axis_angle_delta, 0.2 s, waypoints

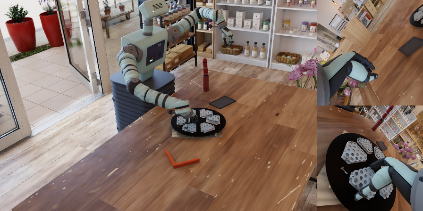R 573 -305 40, -1 2 -100, -6 100 2, 81, tips 13 -8 104, 18 86 105, 3 86 105. L 469 332 295, 0 0 -100, -98 18 0, 10, tips 13 -27 105, 18 -51 105, 3 -50 105. Base. Camera 1396 -1573 1007, -55 68 -48, 80 60 -7

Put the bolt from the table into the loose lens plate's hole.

right position: 0.0 0.0 1.5; rotation: -0.16 -0.10 -0.98 0.3; thumb: 0.0 -0.2 -0.1; index: 0.0 0.3 -0.1; middle: 0.0 0.3 0.0
left position: 0.0 -0.1 0.0; rotation: -0.86 -0.50 0.04 0.4; gripper: 1.1; thumb: 0.0 0.0 0.0; index: 0.0 0.0 0.0; middle: 0.0 0.0 0.0
base: 0.0 0.1 0.0
